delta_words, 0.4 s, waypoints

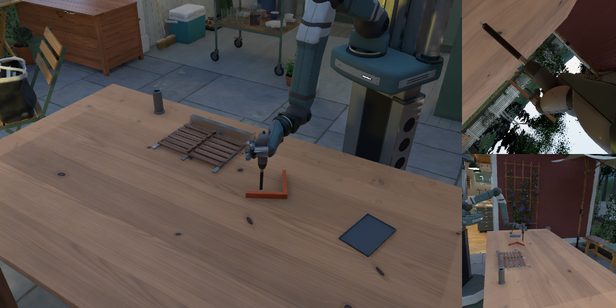R 21 678 1040, -98 6 -18, 18 8 -98, 0, tips 35 64 102, 20 38 67, 5 36 69. Base. Camera 880, -1 55 83, 100 1 0

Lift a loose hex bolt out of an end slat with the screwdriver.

R left 4 down 4 away 29 cw 2t500502499i501507490m501508490 B500500500
